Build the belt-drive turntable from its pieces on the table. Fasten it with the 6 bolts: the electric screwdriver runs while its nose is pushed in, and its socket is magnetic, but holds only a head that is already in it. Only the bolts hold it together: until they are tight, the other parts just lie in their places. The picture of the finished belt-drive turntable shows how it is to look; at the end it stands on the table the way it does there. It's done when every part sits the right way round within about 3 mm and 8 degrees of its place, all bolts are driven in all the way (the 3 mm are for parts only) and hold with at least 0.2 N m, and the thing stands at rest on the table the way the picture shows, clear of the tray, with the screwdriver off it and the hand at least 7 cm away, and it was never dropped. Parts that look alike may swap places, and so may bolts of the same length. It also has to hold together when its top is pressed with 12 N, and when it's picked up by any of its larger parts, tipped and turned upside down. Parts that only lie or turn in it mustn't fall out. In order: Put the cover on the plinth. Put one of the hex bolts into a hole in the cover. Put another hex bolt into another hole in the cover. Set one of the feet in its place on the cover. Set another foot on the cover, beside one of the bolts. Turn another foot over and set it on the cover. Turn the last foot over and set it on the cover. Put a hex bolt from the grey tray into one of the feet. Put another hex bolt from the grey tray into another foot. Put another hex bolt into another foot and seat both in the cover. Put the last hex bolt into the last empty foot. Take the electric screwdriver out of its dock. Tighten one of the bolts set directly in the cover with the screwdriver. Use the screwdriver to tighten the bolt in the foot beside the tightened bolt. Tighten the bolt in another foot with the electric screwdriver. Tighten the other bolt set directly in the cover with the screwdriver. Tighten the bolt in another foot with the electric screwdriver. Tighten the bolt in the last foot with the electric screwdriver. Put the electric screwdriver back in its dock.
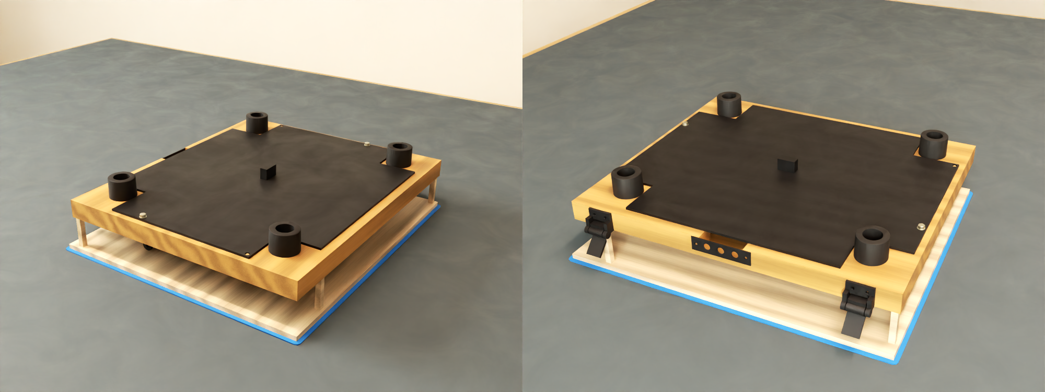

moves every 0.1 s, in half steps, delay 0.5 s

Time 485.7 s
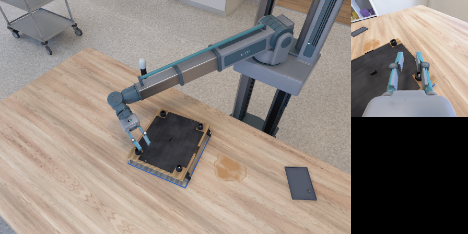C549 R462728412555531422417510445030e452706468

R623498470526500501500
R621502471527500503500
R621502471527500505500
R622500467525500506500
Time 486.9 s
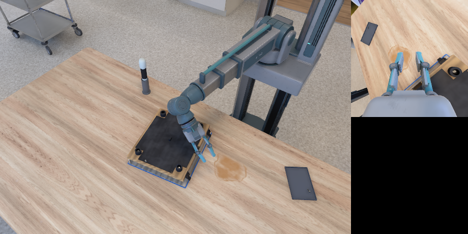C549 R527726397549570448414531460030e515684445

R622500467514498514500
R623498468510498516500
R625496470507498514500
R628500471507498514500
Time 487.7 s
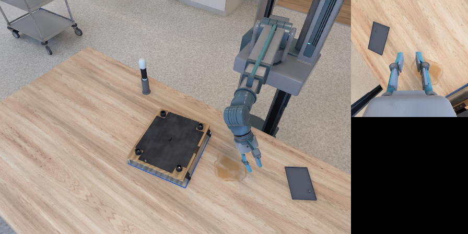C549 R570726386536586464409524465030e558677430

R622534477505502515500
R616546479507504514500
R607564478507504514500
R595578480509504514500
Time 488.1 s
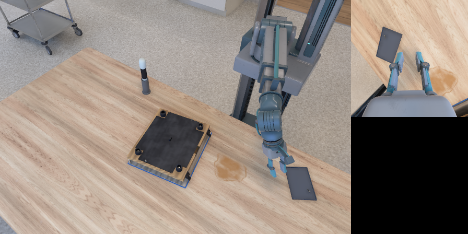C549 R592728381529590468408517464030e580675424

R579582484509504514500
R561574486507504512500
R539558490504506511500
R523544492503506508500
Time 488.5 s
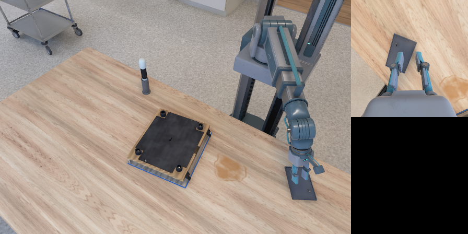C549 R613734377520594471406510466030e602678419

hold
R503510497501502502500
hold
hold
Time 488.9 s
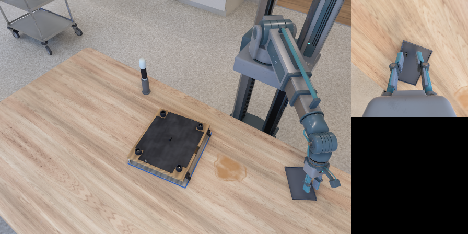C549 R626748374511596475405503469030e618688413

hold
hold
hold
hold
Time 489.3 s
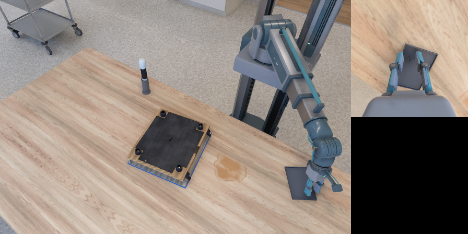C549 R628752373508597476404501471030e622693411

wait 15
R502502499497502499480
R504502501493504498500
R506504500490504497500
R504506499
R501508497
R499510498
R500510500
R501510502
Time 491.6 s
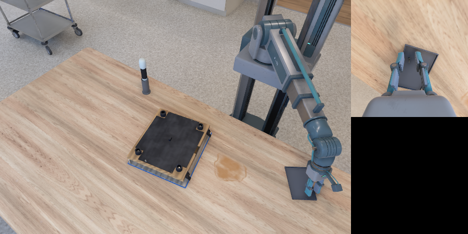C549 R629752373508596474404501473020e622693412

R503510501
hold
R500506500
R500504500
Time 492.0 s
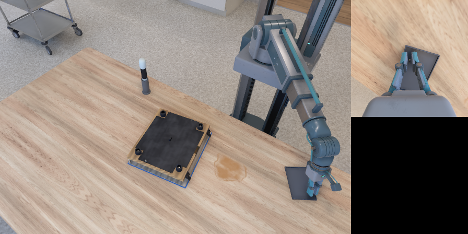C549 R629753373509595471404501473010e622694413

hold
R500500500
hold
hold
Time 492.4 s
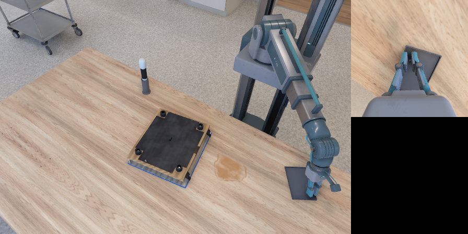C549 R629755373509595471404501473010e623696413

hold
hold
hold
R502500499
R501502497
R501504497
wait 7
R502502499500500500490
hold
hold
hold
hold
hold
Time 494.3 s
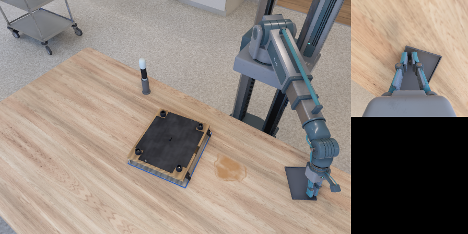C549 R629755373509595471404501473010e623696413

hold
hold
hold
hold
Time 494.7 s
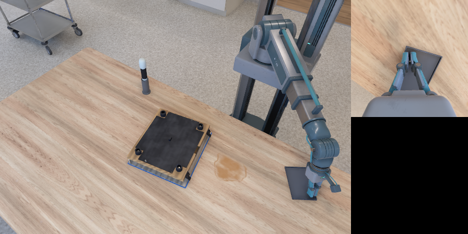C549 R629755373509595471404501473004e623696413

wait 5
R498492501499498498500
R492474503498496494500
R474460511498494490500
R439460526499496485500
R410468539500498481500
R390476548500502481500
R385478552499502479500
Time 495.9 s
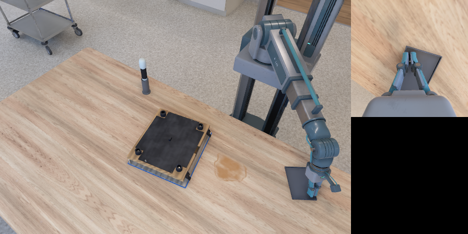C549 R629755373509595471404501473004e623696413

R383480553497504480500
R381482554494504479500
R381484554493504479500
R380484552489504481500
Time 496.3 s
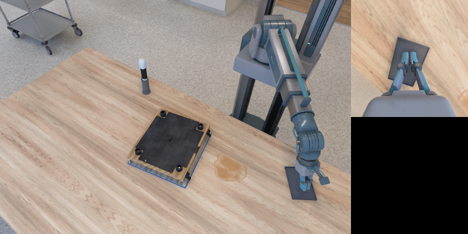C549 R618748378519594471405510471004e612691417

R382484551486506479500
R385484552484506480500
R389486553482508481500
R393486556481508482500
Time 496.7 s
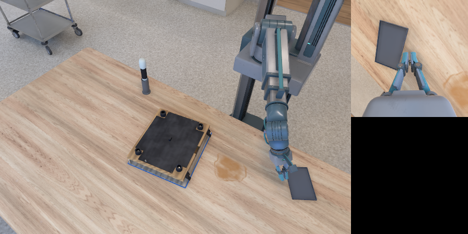C549 R598745387530590468406522472004e590690427

R393484556477508483500
R390482559476510485500
R391484563474512486500
R392484567473512489500
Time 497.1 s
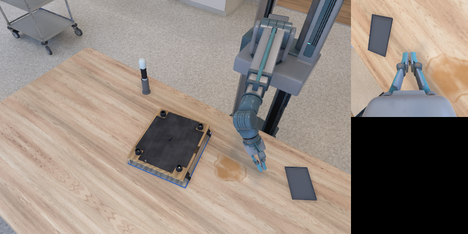C549 R578742396540582460409531473004e569690439

R394482570469514492500
R394482572468514493500
R395482574468516494500
R398482575467516497500
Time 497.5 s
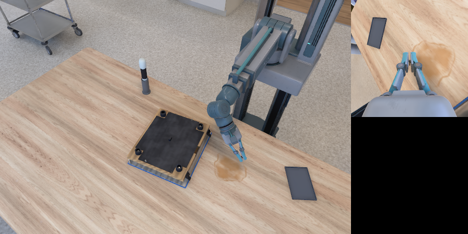C549 R559739406546571447411537473004e551693453

R400480577466518500500
R401478580467520501500
R398476584465520504500
R398478584466520506500
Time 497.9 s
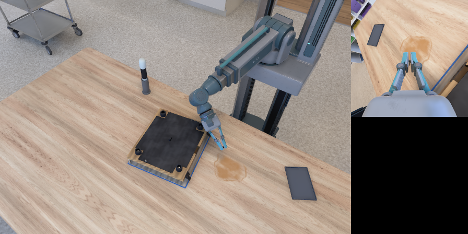C549 R540736418544557431411537473004e536696470

R400482581465522508500
R401486580464522513500
R401488580465522515500
R400484583466524517500
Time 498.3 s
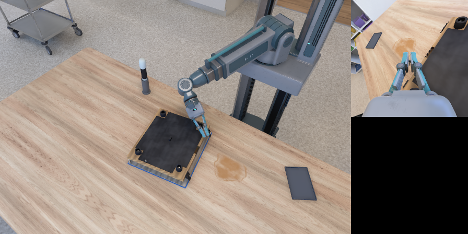C549 R523733431536541416408533476004e525701488

R398482584464524519500
R404480582467524520500
R415482576470522522500
R430486564475520518500
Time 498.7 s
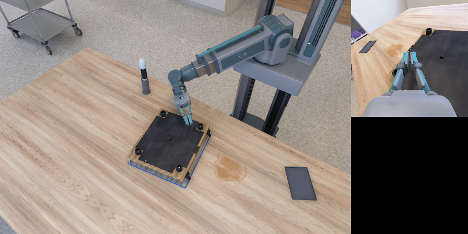C549 R505729446523523406404523482004e517706505

R446490549480516516500
R460492536485510512500
R474494522490506508500
R486496514495504504500
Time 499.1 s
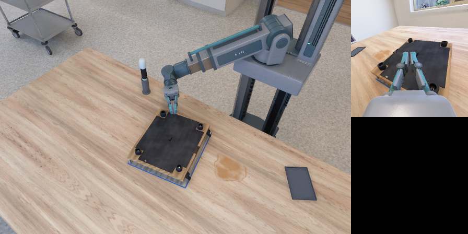C549 R488726460508505400401509493004e509712519

R494498506
hold
hold
hold
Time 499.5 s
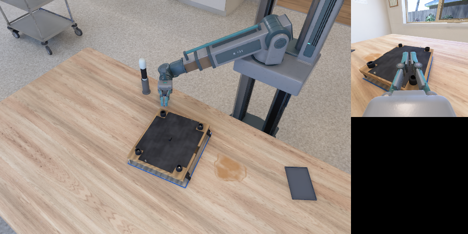C549 R479724469499493400400499501004e504717527

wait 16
R500502500
R498516501
R498532501
R499546498
R499552496
R499544498
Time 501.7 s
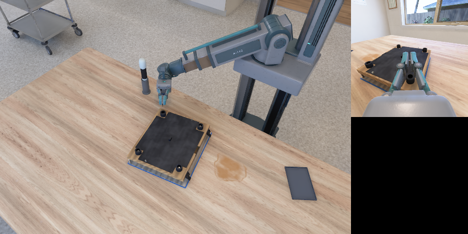C549 R477724470498492400400498502004e503717529

R500534500
R500520500
R500510500
hold
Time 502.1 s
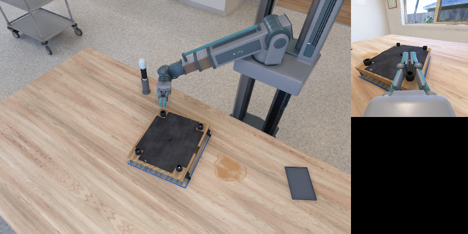C549 R477728470498492400400498502004e502721529

hold
hold
hold
hold
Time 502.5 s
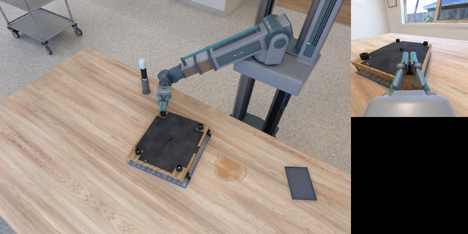C549 R477734470498492400400498502004e502727528

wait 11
R501504502
R501508504
R501510504
R501510502
R500508500
R500508500
R500506500
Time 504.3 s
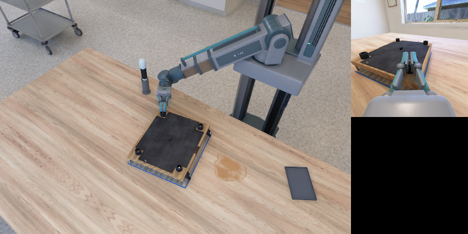C549 R477735470498492400400498502004e502727528

hold
R498504501
hold
hold
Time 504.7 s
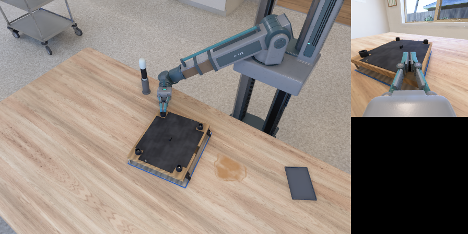C549 R477737470498492400400498502004e502729529

R500502500
R500504500
R500500500
hold
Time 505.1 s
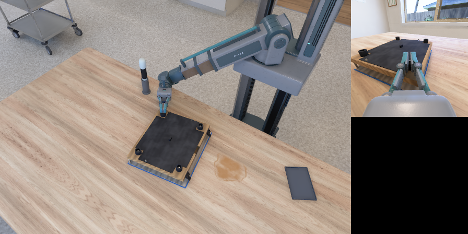C549 R477738470498492400400498502004e502729529

hold
hold
hold
hold
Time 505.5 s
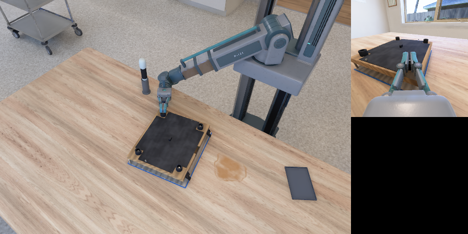C549 R477738470498492400400498502004e502730529

hold
hold
hold
hold
hold
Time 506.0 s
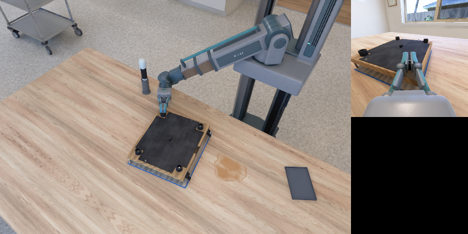C549 R477738470498492400400498502004e502730529

hold
hold
R500500500496500499500
R500500500491500499500
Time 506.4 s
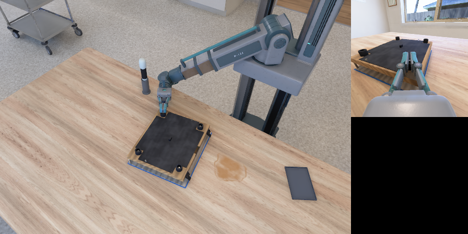C549 R477738470498492400400498502004e502730529

R500500500491500499500
hold
hold
hold
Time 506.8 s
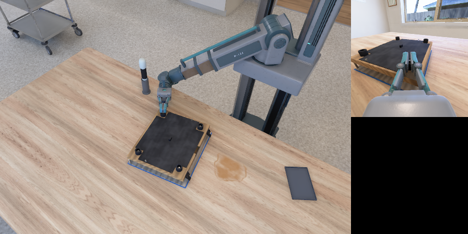C549 R477738470498492400400498502004e502730529

hold
hold
hold
hold
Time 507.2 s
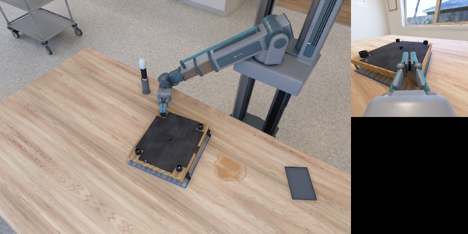C549 R477738470498488401400499502004e502732529

hold
hold
hold
R500500500500500500514
R500500500500500500505
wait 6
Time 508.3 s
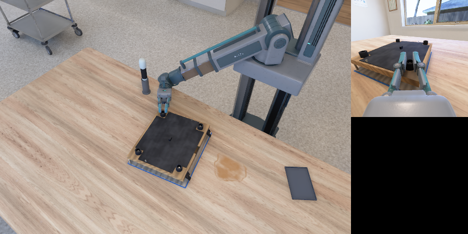C549 R477738470498488401400499502014e502732529

hold
hold
hold
hold
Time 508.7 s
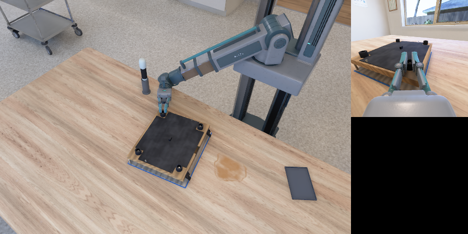C549 R477738470498488401400499502011e502732529

R500500500500500500519
R500496500
R500488500
R500482500
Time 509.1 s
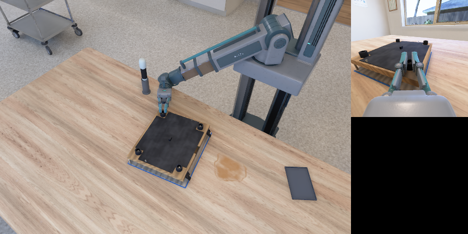C549 R477738470498488401400499502011e502732529

R500482500
R500488500
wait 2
R498498501
hold
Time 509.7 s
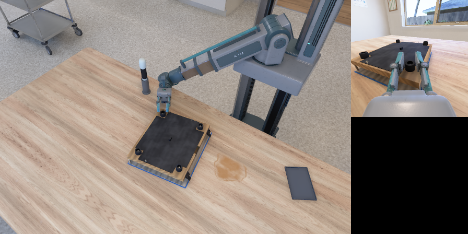C549 R477736470498488401400499502031e502730529

hold
hold
hold
hold
hold
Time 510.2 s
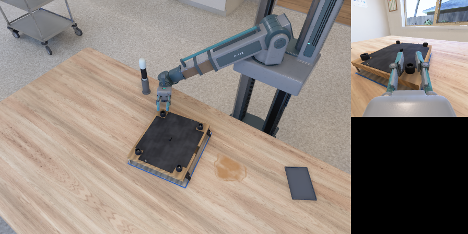C549 R477734470498488401400499502030e502729529

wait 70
R500500500500500500534
R503488501505498502500
R503468503515498507500
R514456514530494517500
R527462528544490527500
R533470539550486533500
R532474542555482535500
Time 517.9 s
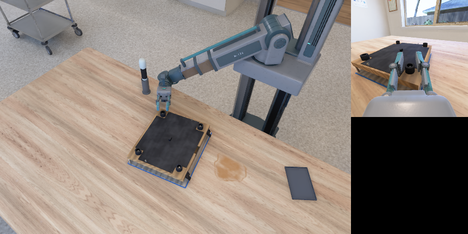C549 R477734470498488401400499502036e502729529

R525474540555478535500
R518472538557474535500
R508470540557472533500
R500466540557470528500
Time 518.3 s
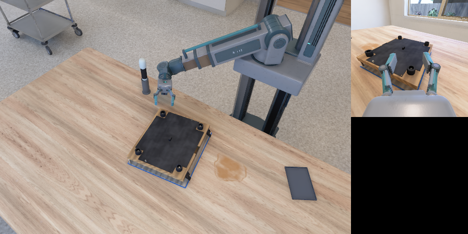C549 R480728473502507400401488497064e502717531

R487462545558470526500
R475456554561470521500
R459452568564476517500
R444448580565482515500
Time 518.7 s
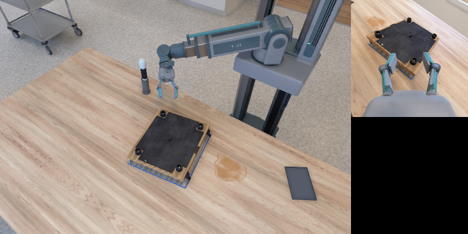C549 R484723480510541409407471477064e504697533

R432444588564490513500
R423440592564498511500
R420440595559506511500
R418444598558512513500
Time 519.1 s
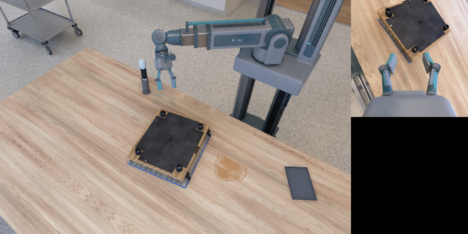C549 R481716489516571432418471450064e500677530

R423454594552514513500
R433462584543514512500
R445470567531510510500
R462480548522508507500
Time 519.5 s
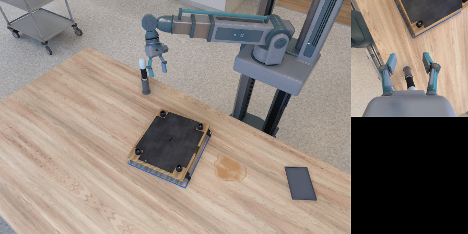C549 R469706504513593465423487438064e490659526

R479490529
R490496514
hold
hold
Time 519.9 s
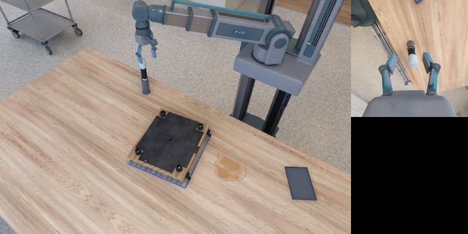C549 R457698520504600492419499442064e481647526

hold
hold
hold
hold
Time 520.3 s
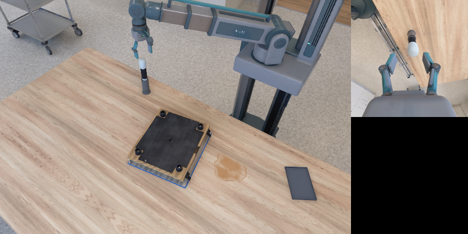C549 R453696525502600499417501444064e478644527

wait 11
R497508499
R494524496
R492544495
R489558493
R490562495
R490562497
R493556498
